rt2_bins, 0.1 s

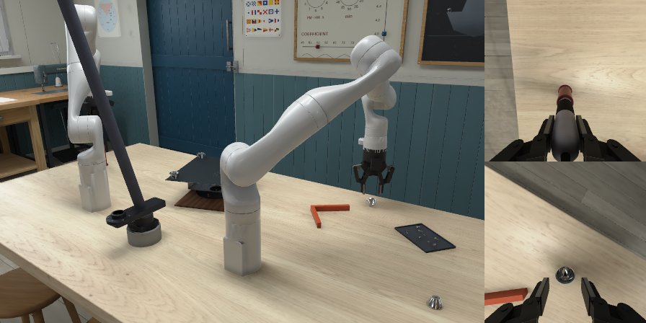R 615 -465 67, 0 0 -100, 49 -87 1, 47. L 351 725 185, 0 0 -100, 0 -100 0, 31. Camera -679 -907 599, 75 58 -31, 61 -79 -2

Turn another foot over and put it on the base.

0 128 128 121 128 128 127 125 128 128 128 128 128 128 191
